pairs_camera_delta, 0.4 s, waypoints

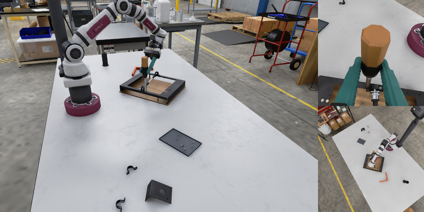R -72 -180 1091, -33 88 -35, -92 -21 33, 30. Camera 575, 1 -86 -52

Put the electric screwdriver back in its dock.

position x=-1 y=-1 z=+2 rotation rx=-0.1 ry=+0.0 rz=+0.0 grip=-30
